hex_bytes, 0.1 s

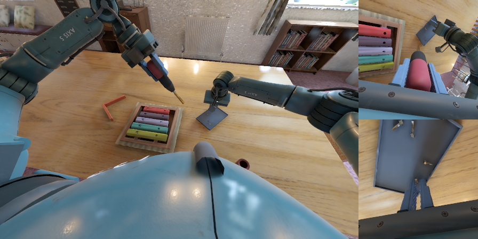R 179 479 438, 5 97 22, -97 0 23, 9. L -69 244 385, 57 82 -10, 81 -57 -14, 35. Base. Camera 497, 0 80 60, 100 0 0

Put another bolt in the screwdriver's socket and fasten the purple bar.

800800800800800800F0E800800800800800800FFF800800800
